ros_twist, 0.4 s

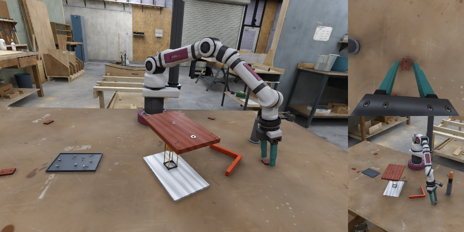R 397 414 20, 0 26 -97, 100 -1 0, 42. Camera 910 -54 407, -91 16 -38, 15 99 7

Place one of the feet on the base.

twist: {linear: {x: 0.000, y: 0.001, z: -0.011}, angular: {x: 0.00, y: 0.00, z: 0.00}}
gripper: {position: 0.042}
